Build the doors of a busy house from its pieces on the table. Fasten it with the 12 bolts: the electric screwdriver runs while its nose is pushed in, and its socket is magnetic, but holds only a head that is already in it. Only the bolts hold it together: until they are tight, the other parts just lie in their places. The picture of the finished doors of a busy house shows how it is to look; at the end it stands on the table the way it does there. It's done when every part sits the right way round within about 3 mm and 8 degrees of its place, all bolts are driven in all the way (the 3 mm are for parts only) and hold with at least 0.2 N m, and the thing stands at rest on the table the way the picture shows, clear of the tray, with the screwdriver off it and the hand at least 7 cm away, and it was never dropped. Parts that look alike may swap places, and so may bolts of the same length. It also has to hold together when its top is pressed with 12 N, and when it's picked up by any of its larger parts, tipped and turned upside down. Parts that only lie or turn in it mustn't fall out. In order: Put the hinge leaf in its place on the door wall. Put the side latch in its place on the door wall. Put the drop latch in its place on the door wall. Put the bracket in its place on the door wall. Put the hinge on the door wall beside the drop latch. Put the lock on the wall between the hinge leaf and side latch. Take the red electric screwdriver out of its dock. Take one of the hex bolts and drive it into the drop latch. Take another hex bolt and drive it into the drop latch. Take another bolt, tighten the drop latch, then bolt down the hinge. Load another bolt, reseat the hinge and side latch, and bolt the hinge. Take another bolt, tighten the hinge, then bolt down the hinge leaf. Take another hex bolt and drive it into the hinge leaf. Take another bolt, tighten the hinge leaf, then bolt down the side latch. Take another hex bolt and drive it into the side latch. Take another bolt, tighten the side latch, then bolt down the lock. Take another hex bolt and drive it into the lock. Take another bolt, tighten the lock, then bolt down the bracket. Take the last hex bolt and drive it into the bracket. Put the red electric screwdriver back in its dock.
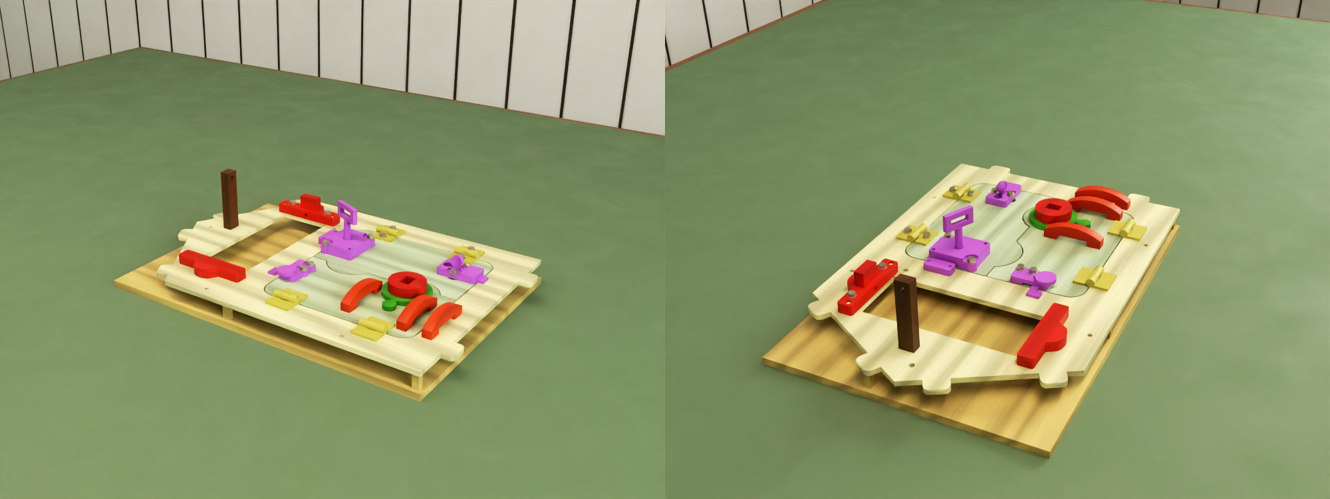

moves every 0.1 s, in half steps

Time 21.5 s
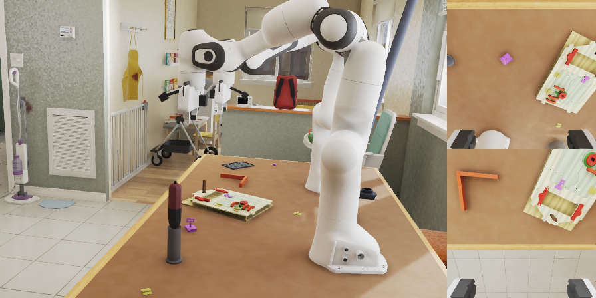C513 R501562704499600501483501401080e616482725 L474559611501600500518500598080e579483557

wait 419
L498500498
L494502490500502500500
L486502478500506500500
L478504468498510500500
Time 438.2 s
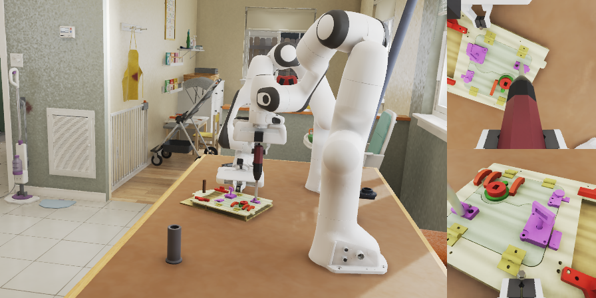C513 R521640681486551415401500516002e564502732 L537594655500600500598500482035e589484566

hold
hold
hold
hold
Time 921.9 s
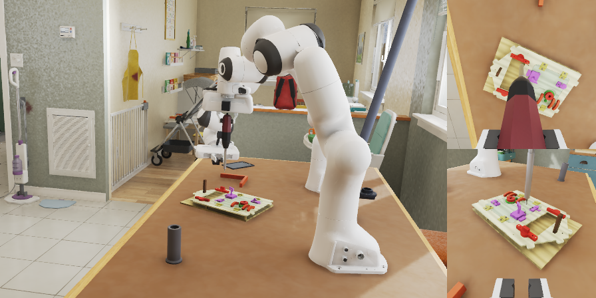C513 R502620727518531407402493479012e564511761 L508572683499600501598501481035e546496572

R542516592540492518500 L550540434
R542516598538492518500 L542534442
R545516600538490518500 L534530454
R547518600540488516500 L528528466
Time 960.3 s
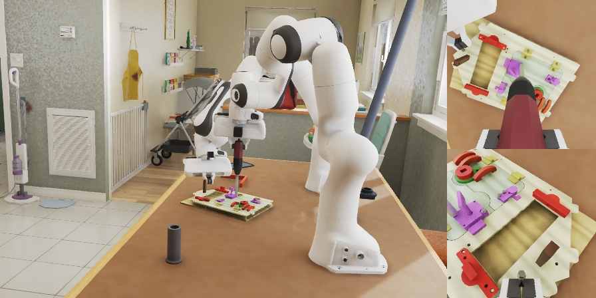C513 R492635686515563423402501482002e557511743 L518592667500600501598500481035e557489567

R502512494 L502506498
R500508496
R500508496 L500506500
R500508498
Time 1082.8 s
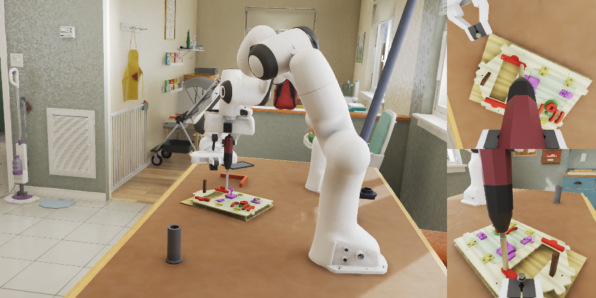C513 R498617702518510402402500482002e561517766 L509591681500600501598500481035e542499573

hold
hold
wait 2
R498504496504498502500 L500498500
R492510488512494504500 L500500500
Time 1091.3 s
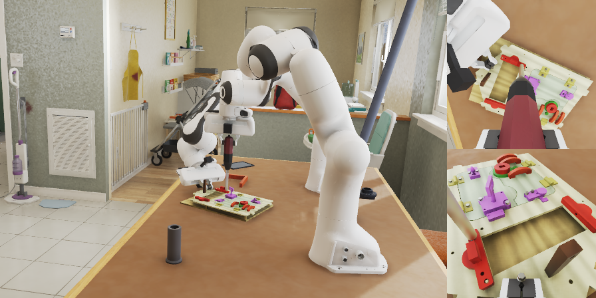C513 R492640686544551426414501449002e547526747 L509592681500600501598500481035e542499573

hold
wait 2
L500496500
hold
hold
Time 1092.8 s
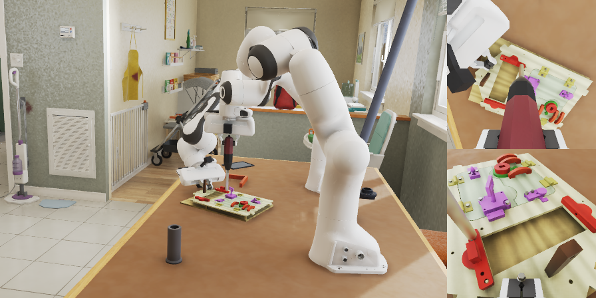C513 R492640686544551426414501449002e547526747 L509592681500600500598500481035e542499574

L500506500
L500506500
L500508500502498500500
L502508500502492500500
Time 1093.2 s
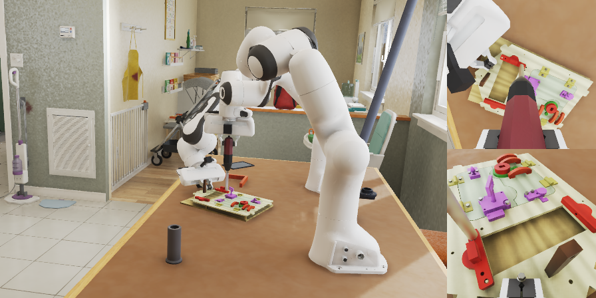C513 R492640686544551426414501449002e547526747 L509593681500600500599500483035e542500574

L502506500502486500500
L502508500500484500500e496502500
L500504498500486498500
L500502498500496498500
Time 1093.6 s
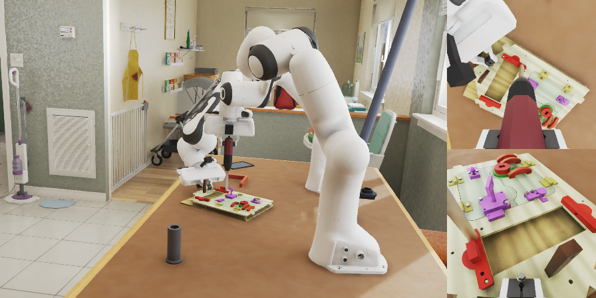C513 R492640686544551426414501449002e547526747 L509593681500600501600500494035e542499574

L500502498500512500500
L502504500498518500500
L498504498500518500500
L500506496
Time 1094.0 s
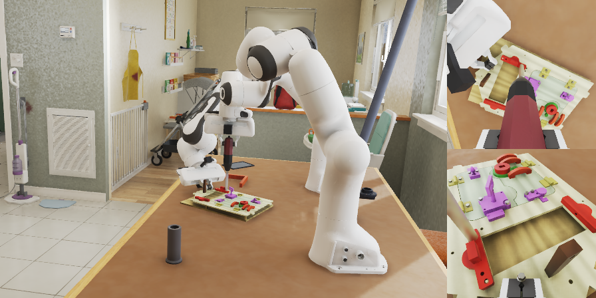C513 R492640686544551426414501449002e547526747 L509593681499600501598501482035e541500573

L500506494
L500506496
L500508496498502498500
L502508498
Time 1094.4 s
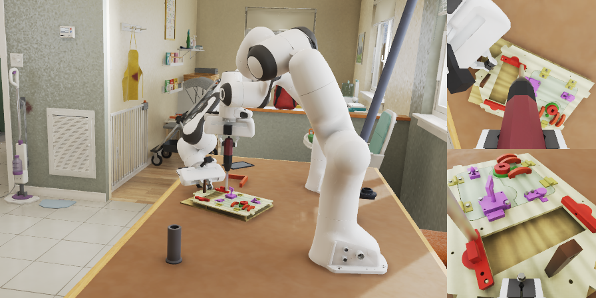C513 R492640686544551426414501449002e547526747 L509593681500600502598501482035e541500573

L502508500
hold
L500508500
L498510498
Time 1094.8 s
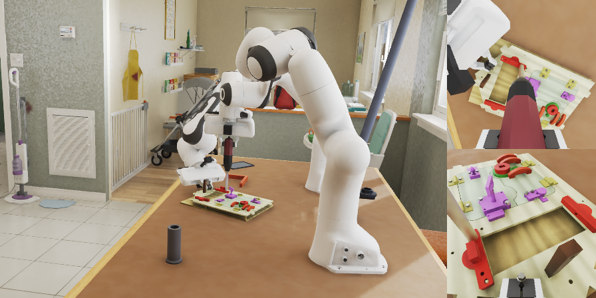C513 R492640686544551426414501449002e547526747 L509593681500600501598501481035e541500573

hold
L500510496
L500510494
L500510496
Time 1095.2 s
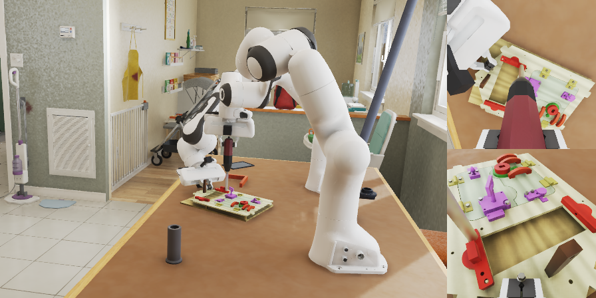C513 R492640686544551426414501449002e547526747 L509593681500600501598500481035e541500573

L502510498498500500500
L502510498
hold
hold
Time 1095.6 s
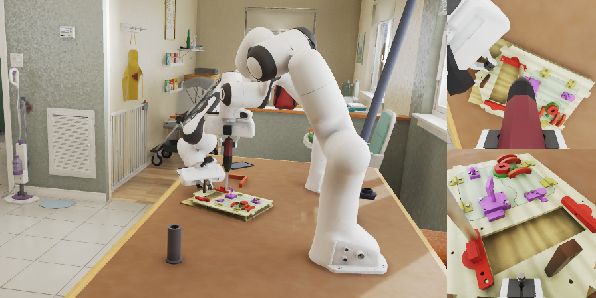C513 R492640686544551426414501449002e547526747 L509593681499600501598501481035e541500573

hold
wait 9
L498504498
L498500498
L498498498
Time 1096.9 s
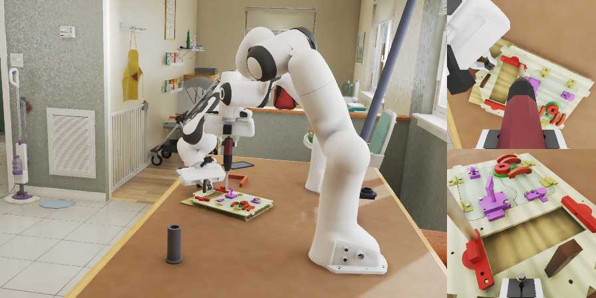C513 R492640686544551426414501449002e547526747 L509593681500600501598500481035e541500573

L500498498
L500498500
hold
L500496500
L498494500
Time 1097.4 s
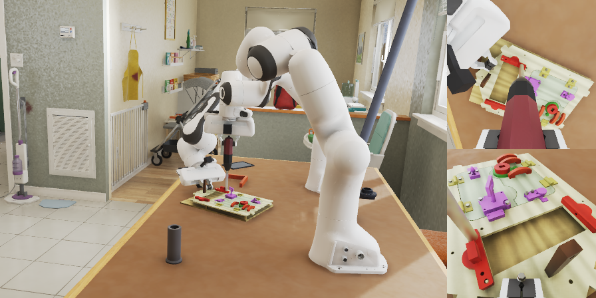C513 R492640686544551426414501449002e547526747 L509592681500600501598501481035e541500573

L500492500
hold
L500490500
L500490500
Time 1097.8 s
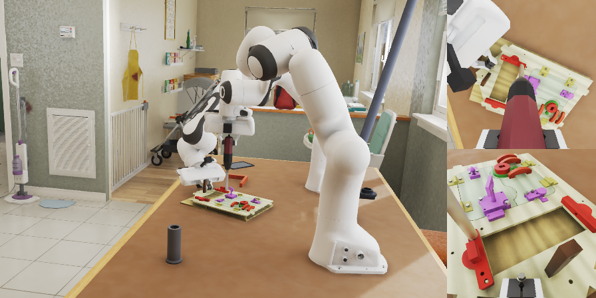C513 R492640686544551426414501449002e547526747 L509591681500600500598500481035e542499573

hold
hold
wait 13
L500496500
R500502502 L500486500
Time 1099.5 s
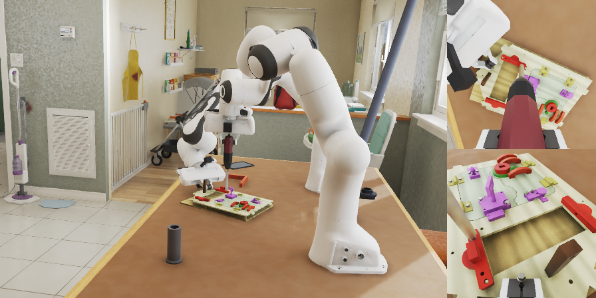C513 R492640686544551426414501449002e547526747 L509591681500600500598500481035e542499573

R500494502 L500474500
R498486506 L500468500
R494478508 L500472500
R496468518 L498478500
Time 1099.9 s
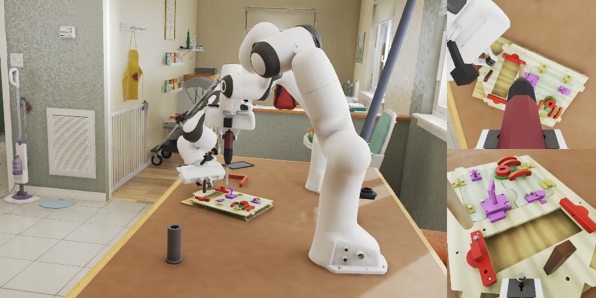C513 R491637687544551426414501450002e549524747 L509585681500600501598500481035e544497572

R500456526498500500500 L498482502
R504452534488512498500 L494476506
R510454534476524494500 L490466514
R514460534468530490500 L482452522
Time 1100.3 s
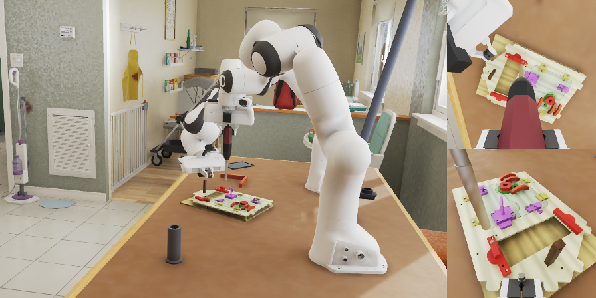C513 R492628693537544418409498458002e554518752 L508580683500600501598500481035e545497573

R516462528468526488500 L476442528
R516468526472520490500 L472432532
R514472526476516492500 L472428536
R512478524480514492500 L474438538
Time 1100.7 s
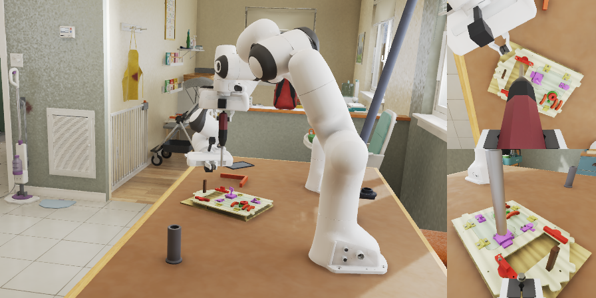C513 R495621699525524406404498474002e559517760 L502567689500600500598500481035e543500577

R508482520484510492500 L478454540
R506486514486506494500 L484474538
R506490510488506496500 L490486538
R506492508492504496500 L492494532
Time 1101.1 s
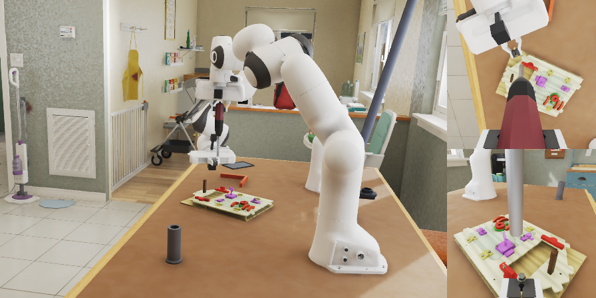C513 R497617702520513403402500480002e561517764 L498560698500600500598500481035e540506585

R504492506494502498500 L496496528
L498496522
L500498516
hold
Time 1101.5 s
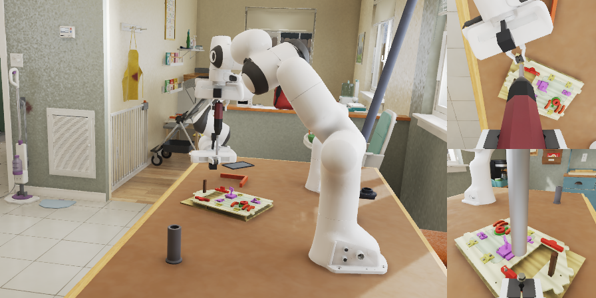C513 R498616703519510402402500481002e561517765 L498560702500600500598500481035e539510590

hold
hold
hold
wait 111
L500502500
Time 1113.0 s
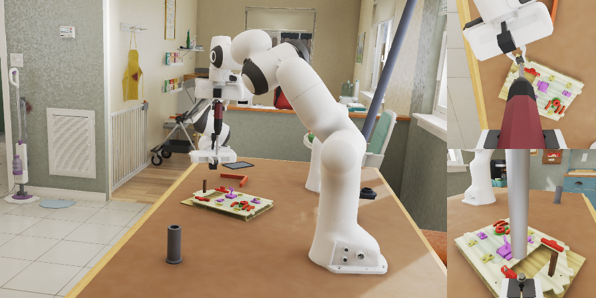C513 R498616703519510402402500481002e561517765 L498560703500600500598500481035e539510590

L502510500
L500516500
L500514498
L498510498
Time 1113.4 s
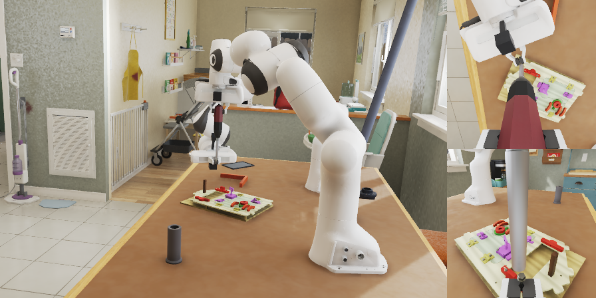C513 R498616703519510402402500481002e561517765 L498563703500600500598500481035e539510590

R500498500 L500506502
L500506502
L502504500e492506498
L500502500
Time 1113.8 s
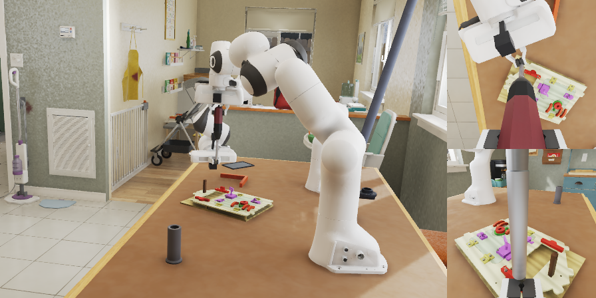C513 R498616703519510402402500481002e561517765 L498565703500600500598500481035e538511589

L498502500
L500502500
L498504498
L498506498
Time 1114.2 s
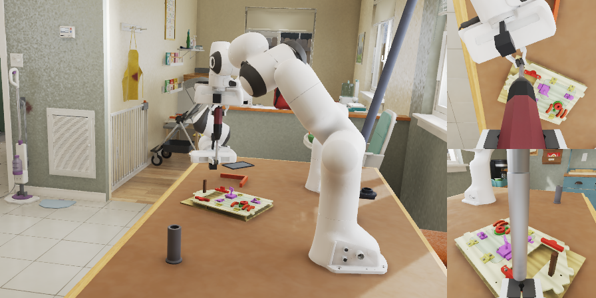C513 R498616703519510402402500481002e561517765 L497565703500600501598500481035e537511589

hold
L500508498
L500508498
L500508500
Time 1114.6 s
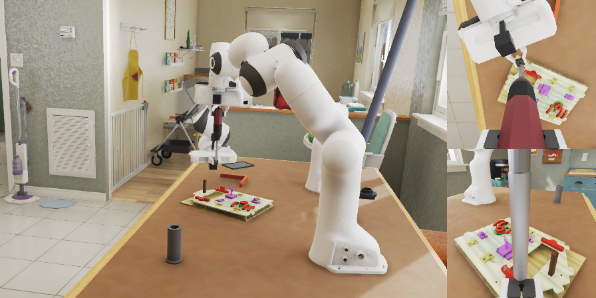C513 R498617703519510402402500481002e561517765 L497566703500600501598501481034e537511589

L500510500
L500510502
R500496500 L498508500
hold
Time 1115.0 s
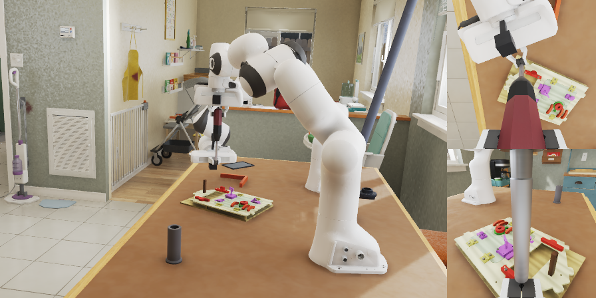C513 R498617703519510402402500481001e561517765 L497567703500600500598500481035e537511589

hold
L502506500
hold
hold
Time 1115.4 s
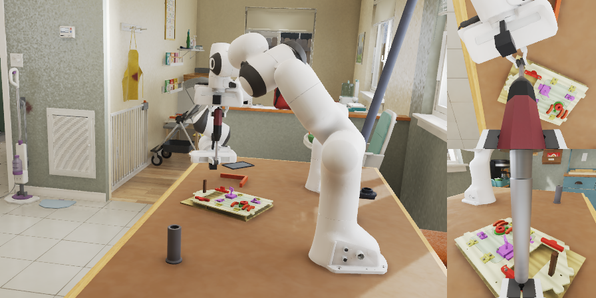C513 R498617703519510402402500481002e561517765 L497567703500600501598501481035e537511589

hold
L500506502
L500504502
L500500502
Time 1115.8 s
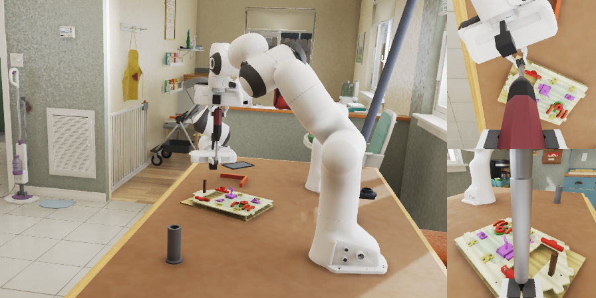C513 R498616703519510402402500481002e561517765 L497566703500600500598500481035e537511590

L500498500
hold
hold
L502502502
hold
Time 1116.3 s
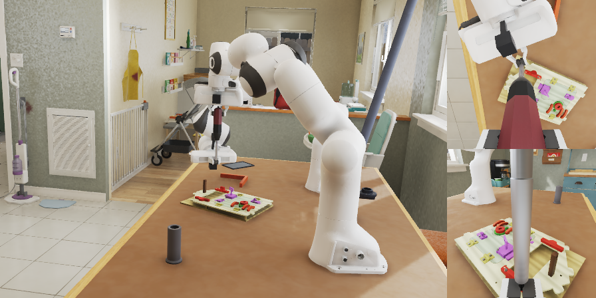C513 R498616703519510402402500481002e561517765 L497566703500600500598500481035e537511590

hold
L500502500
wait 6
R500500500500500500515
R500500500500500500510 L500500500
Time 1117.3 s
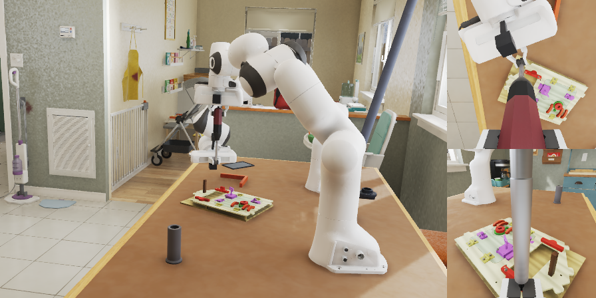C513 R498617703519510402402500481004e561517765 L497566703500600500598500481035e537511590

R500498500 L500498500
hold
hold
L500494500
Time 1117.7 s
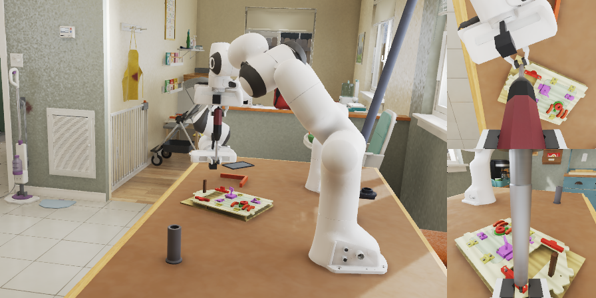C513 R498616703519510402402500481012e561517765 L497566703500600500598500481035e537511590

hold
hold
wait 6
R500500502 L500496498
R498502514 L504492482
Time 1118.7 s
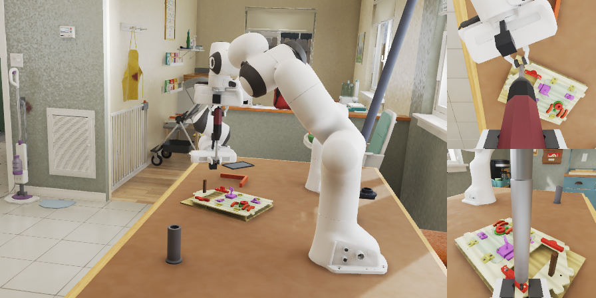C513 R498616703519510402402500481012e561517765 L497566702500600500598500481035e537511589

R494502528 L508490466
R494504534 L510512456
R494504530 L512542452
R496504522 L512560456
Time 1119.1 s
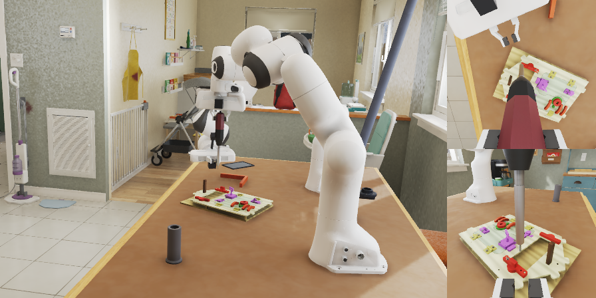C513 R496617710519510402402500481012e562518767 L500571693499600501598501481035e539505581

R496502514 L508558464
R498500508 L504550474
L500540482
R500500500 L500532488
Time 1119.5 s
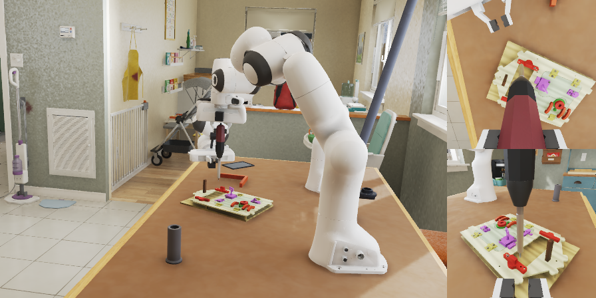C513 R496617711519510402402500481012e562519768 L500581688500600501598500481035e539503577

L500526492
L500520496
L500516500
hold
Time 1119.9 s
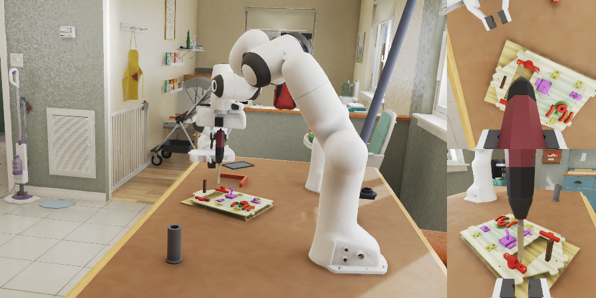C513 R496617711519510402402500481012e562519768 L500587687500600500598500481035e538504577

hold
hold
L500498500
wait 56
L500500500
L498504498
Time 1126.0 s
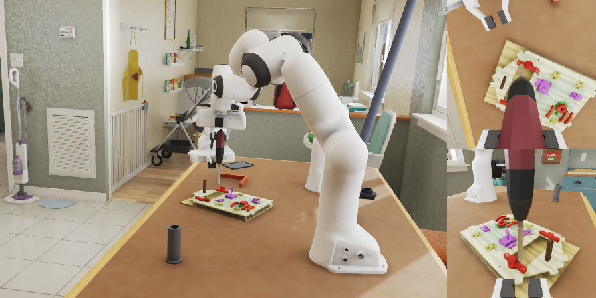C513 R496617711519510402402500481012e562519768 L500587687500600500598500481035e538504577

L498506498
hold
L500502500
hold
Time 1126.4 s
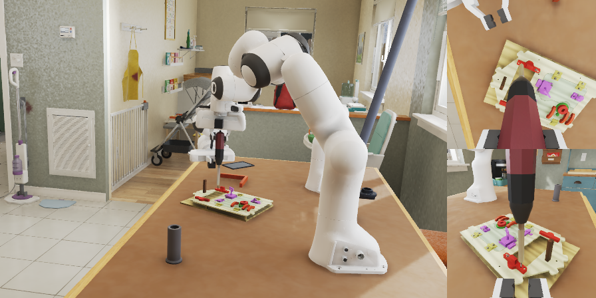C513 R496617711519510402402500481012e562519768 L500589687500600500598500481035e537504577

L500502498
L500502498
hold
L500500500
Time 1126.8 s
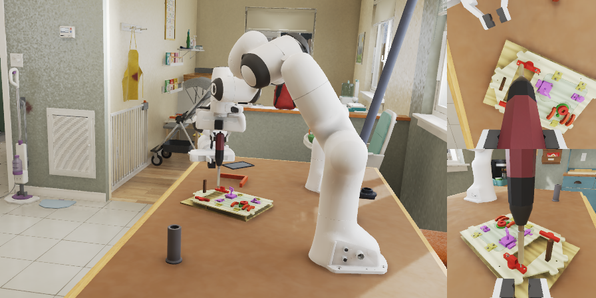C513 R496617711519510402402500481012e562519768 L500589687500600501598500481035e537505577

L500500500
L500502500
L500502500
L500504500
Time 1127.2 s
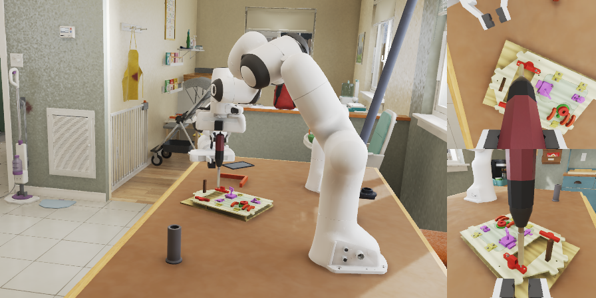C513 R496617711519510402402500481012e562519768 L500590687500600501598500481035e537505577

hold
hold
hold
L502498498
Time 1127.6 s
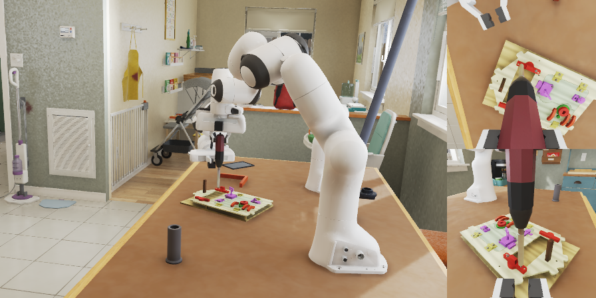C513 R496617711519510402402500481012e562519768 L500591687500600501598500481035e537505577

L502498498
hold
hold
L500498502
hold
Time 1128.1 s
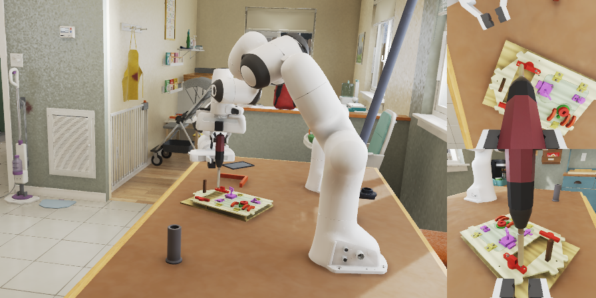C513 R496617711519510402402500481012e562519768 L500591687500600501598501481035e537505577

L500496500
hold
hold
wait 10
R500500500500500500488
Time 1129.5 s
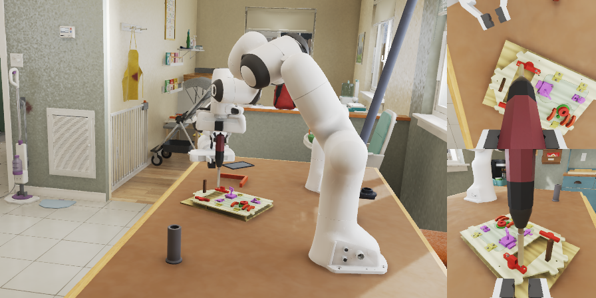C513 R496617711519510402402500481012e562519768 L500591687500600501598501481035e537505577

hold
L500498500
R510504502502502500500 L500500500
R524508506506504500500 L500502500
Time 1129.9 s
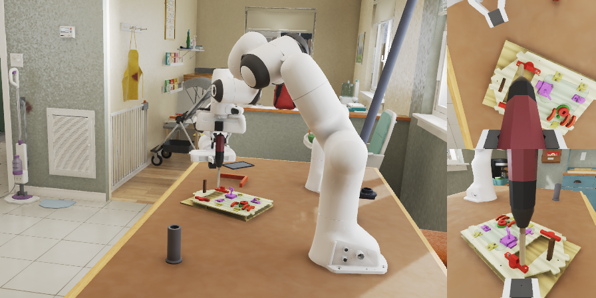C513 R497618711518511402402500482000e562519768 L500591687500600501598501481035e537505578

R542510510512506500500 L500504500
R556512510516508498500e536456492
R572518508520512498500 L500506498
R586528504524516500500
